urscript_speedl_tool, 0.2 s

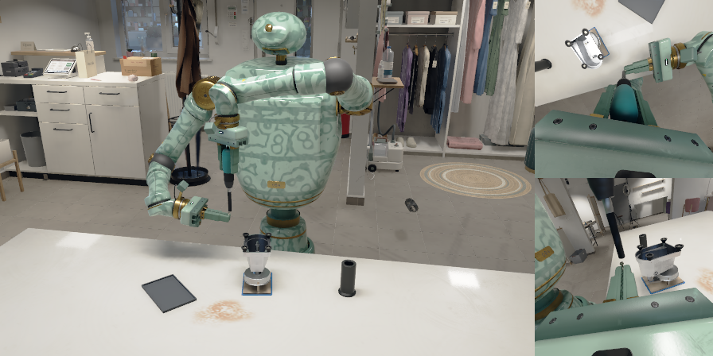R -125 586 1240, 97 13 -19, -19 0 -98, 2. L -111 427 1234, 0 100 0, -76 0 65, 34. Base. Camera 735, 0 35 94, 100 0 0

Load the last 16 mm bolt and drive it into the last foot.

speedl(in_tool([0.000, 0.000, 0.000, 0.00, 0.00, 0.00]), a=5) # right
rq_move(255) # right
speedl(in_tool([0.005, 0.017, 0.019, 0.00, 0.00, 0.00]), a=5) # left
rq_move(198) # left
set_base([0.000, 0.000, 0.00])
